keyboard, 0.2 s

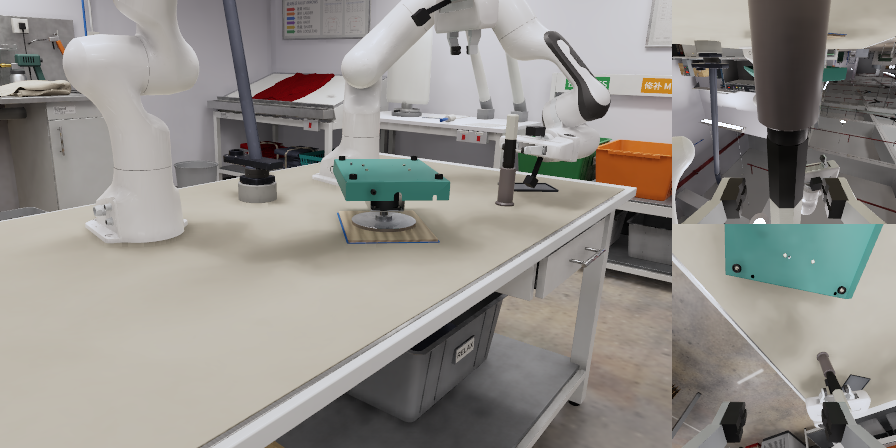R 261 -33 1194, 9 100 2, -27 1 96, 55. L 463 201 1418, -88 1 -48, 48 0 -88, 55. Camera 345, 0 28 96, 100 -2 0

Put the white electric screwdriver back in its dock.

L> d25 r9 w14
